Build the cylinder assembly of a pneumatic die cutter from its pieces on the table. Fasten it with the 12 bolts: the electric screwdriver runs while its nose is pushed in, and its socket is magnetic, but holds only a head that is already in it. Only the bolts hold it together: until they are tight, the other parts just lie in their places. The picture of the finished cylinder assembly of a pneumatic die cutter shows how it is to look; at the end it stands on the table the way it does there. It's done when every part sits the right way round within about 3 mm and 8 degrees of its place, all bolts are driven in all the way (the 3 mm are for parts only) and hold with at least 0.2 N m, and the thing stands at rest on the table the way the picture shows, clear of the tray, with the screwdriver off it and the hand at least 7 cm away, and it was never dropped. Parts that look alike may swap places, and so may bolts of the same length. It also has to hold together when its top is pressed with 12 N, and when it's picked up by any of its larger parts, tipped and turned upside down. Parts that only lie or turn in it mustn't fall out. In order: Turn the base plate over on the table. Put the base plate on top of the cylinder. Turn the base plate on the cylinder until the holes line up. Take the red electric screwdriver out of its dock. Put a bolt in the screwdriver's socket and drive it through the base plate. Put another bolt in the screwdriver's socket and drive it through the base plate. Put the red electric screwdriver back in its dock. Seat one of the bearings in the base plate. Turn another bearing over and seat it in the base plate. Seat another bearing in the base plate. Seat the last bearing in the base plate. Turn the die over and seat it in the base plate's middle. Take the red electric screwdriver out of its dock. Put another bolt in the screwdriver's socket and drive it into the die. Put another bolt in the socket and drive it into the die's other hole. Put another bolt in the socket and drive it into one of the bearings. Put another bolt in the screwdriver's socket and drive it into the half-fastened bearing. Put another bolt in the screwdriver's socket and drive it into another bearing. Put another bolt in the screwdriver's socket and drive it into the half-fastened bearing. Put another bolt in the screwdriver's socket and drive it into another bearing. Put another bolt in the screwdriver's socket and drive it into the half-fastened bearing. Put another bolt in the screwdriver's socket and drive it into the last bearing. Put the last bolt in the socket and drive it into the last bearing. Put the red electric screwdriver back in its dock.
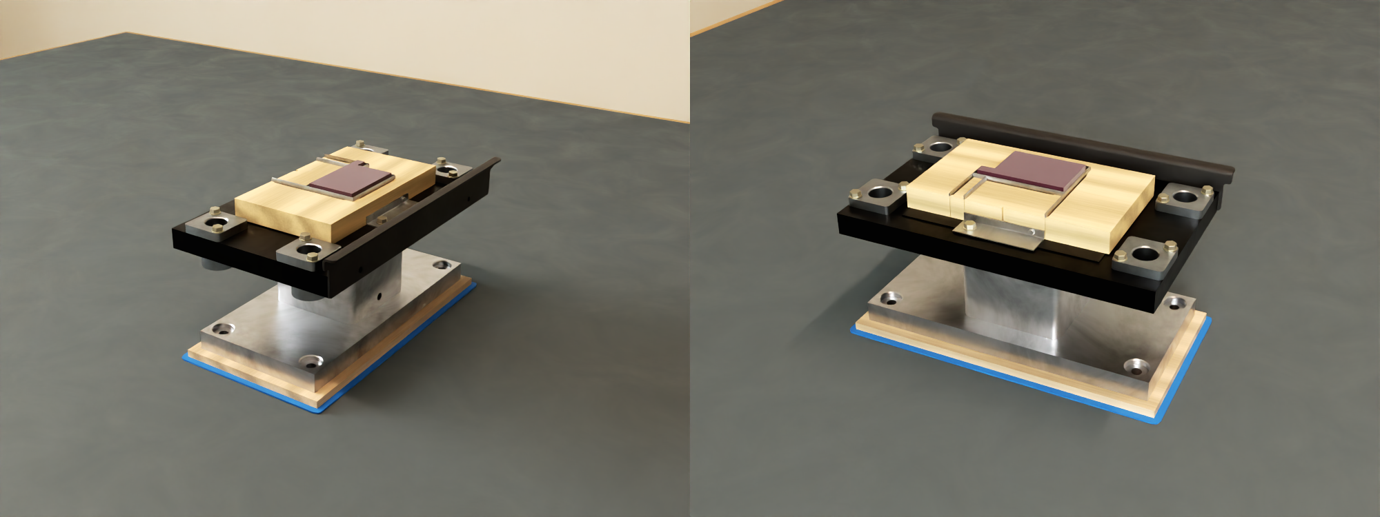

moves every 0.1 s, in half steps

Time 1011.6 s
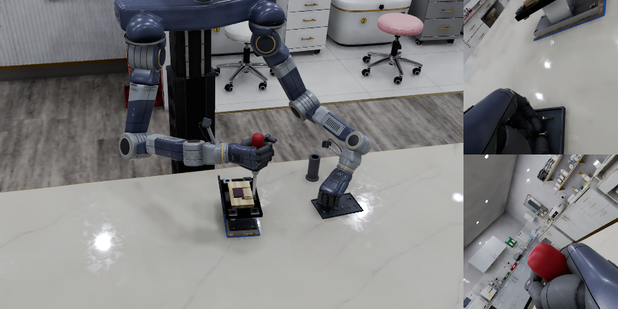C535 R536707569588491547546492412000t535561604i519535571m505536568r491532563l478531561e426744618 L585787596497600498568503573000t518464606i518442608m506457574r490460566l479461560e572739681

hold
hold
hold
Rr500512492
hold
hold
hold
hold
Ri503510485
hold
Rr499512492
Li499500500
hold
hold
hold
hold
Ri501511485
Rl499509487
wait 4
L496502501
L494504503t499497500i500503500
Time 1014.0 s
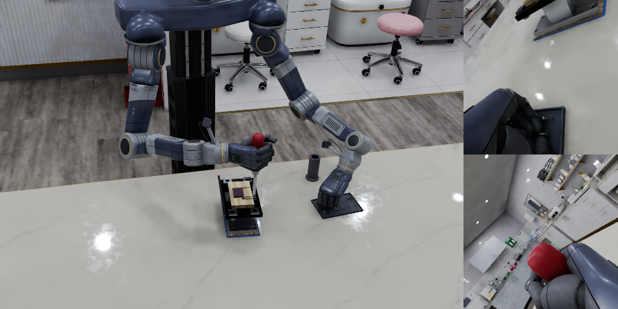C535 R536707569588491547546492412000t535561604i519535571m505536568r491532563l478531561e426744618 L585788596498600497568504573000t518464606i518442607m506457574r490460566l479461560e572739681

Rl500510486 Lt500496500i501504500
Li501504501
Ri503510485 L497504503i500504501
Lt500498501i500503501
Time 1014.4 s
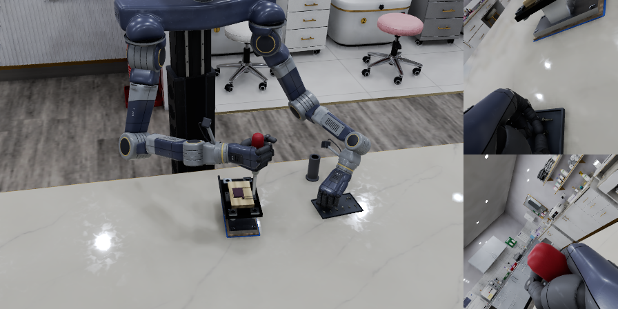C535 R536707569588491547546492412000t535561604i520535571m505536568r491532563l478531561e426744618 L585788596497600497568504573000t518461606i519447608m506457574r490460566l479461560e571739681

Rr498512491 Lt500502500i499500500
Lt500499499i500501499m500500499r500500499l500500499
Lt501497497i501504497m500500497r500500497l500500497
Lt501496498l501500497
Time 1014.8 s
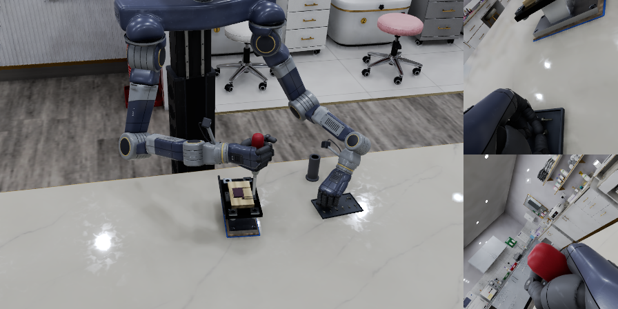C535 R536707569588491547546492412000t535561604i520535571m505536568r490532563l478531561e426744618 L585788596497600497568504573000t518461605i519447607m507457572r490460564l479461558e571739681

L499502504m500500497r500500497
Rl500509487 L499500504m500500497r500500497l501499498
Rr500512492 L499496504t500498499i500502499m500500497l500500498
Ri501511485 L497494503m500500497r500500497l500500498
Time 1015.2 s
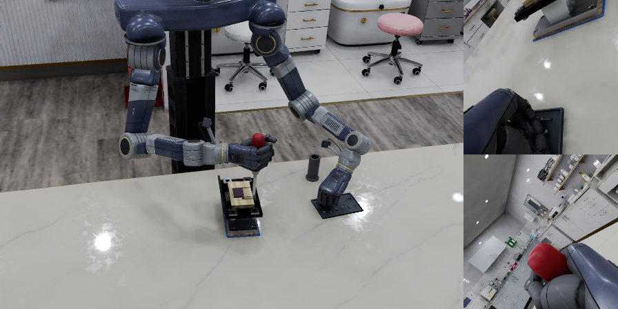C535 R536707569588491547546492412000t535561604i520535571m505536568r491532563l478531561e426744618 L585787596498600498568503573000t518461605i519447607m507457569r490460561l479460555e571739682

L497490503m500500497r500499498l500500498
L497486500m500499498
L497486500t500497498i501503499m500499498r500499499l500499499
L499486501t500496498i501504499m500499498r499499498l500499499
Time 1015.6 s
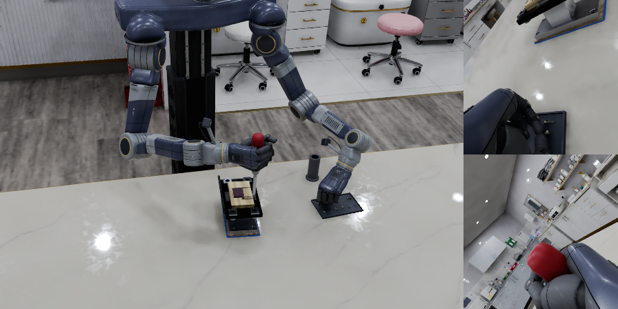C535 R536707569588491547546492412000t535561604i519535571m505536568r491532563l478531561e426744618 L584785596497600498568503573000t518461605i519448607m507456566r490459559l479460553e572739682

L500490503m500499498l500499498
Lm500500498r500499498
Ri503510485 Lt500495498i500504498
Lm500500499r500499499l500499499
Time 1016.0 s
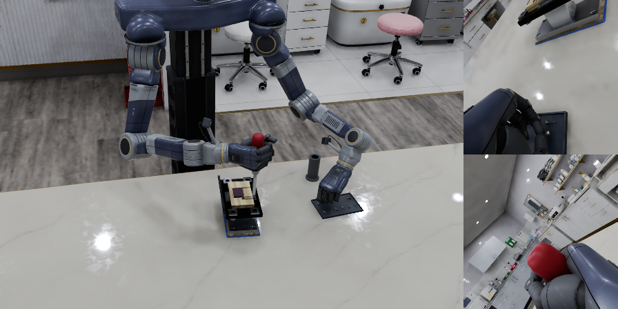C535 R536707569588491547546492412000t535561604i519535571m505536568r491532563l478531561e426744618 L585784596497600498568503573000t517461606i519448608m507455563r490458557l479459552e572739682

hold
R499498501 Lr499499499
R503500494506498500500 L497490500
R510500482513496499500 L496480501501498501500t501496498
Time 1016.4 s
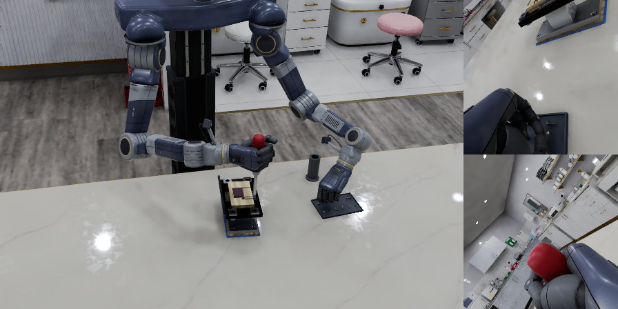C535 R536707568587489547547495412000t535561604i520535571m505536568r491532563l478531561e426744617 L585783596497600498568503573000t517460606i519448608m507455563r490457556l478458551e572739682

R521502462524492496500 L490472496506490508500
R531504444535490493500 L486466489510480516500
R540506429544488490500 L477468480514470525500i501504497
R545508424550486490500 L470476476520460534500
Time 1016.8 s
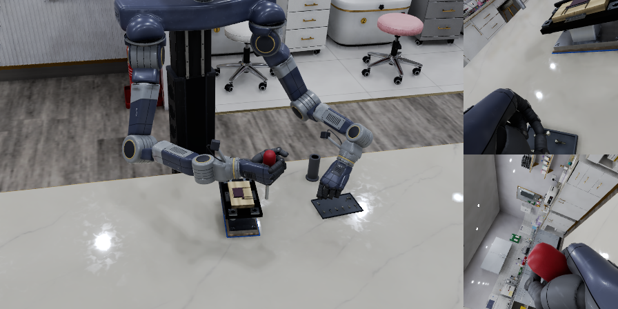C535 R544708554582470549555515418000t535561604i520535571m505536568r491532563l478531561e431740606 L580777593482598505553505585000t518460606i519448608m507455563r489457556l478458551e573738680

R543506427550486490500 L468482476524454538500
R537504429548488492500i501511485e551460446 L465484476524452541500
R534506432545488492500 L463486477524452541500
R533506436541490493500 L463488480523452540500
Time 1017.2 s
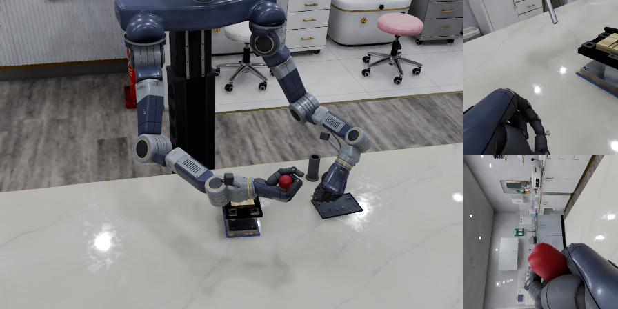C535 R552709538574447542565537434000t535561604i519535571m505536568r491532563l478531561e443731594 L572773588451586511519499598000t518460606i519448608m507455563r489457556l478458551e571739676

R526504455531492494500 L463488480521454538500e483510500
R516498473520494497500 L465488482523454537500
R506496489510498499500 L466486483524454538500
L463486480523452540500
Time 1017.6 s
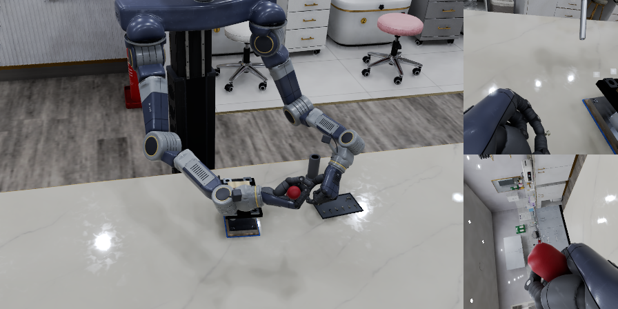C535 R556709532570440537568544442000t535561604i519535571m505536568r491532563l478531561e451725590 L564770583426567502487482597000t518460606i519448608m507455563r489457556l478458551e566742677

L462488479524452541500
L462488479524452541500
L460488480524452541500
Ri502510485 L460486480523452540500
